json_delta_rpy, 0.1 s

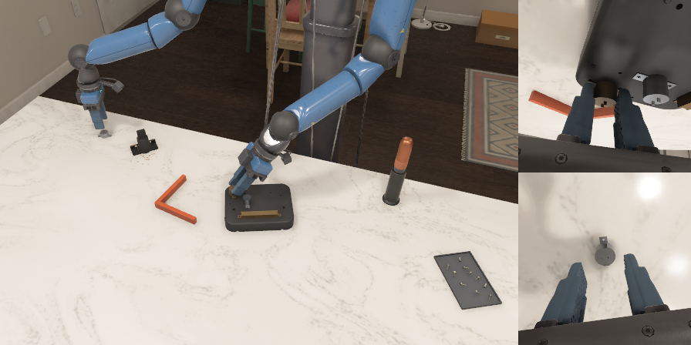R 348 -597 822, 0 0 -100, 87 50 0, 42. L 432 -66 815, 37 -46 -81, 77 63 0, 25. Base. Camera 1206 360 1674, -67 -31 -68, -42 91 0

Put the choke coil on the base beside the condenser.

{"left": {"position": {"x": -1.1, "y": 0.1, "z": 0.0}, "grip": 0.00}}
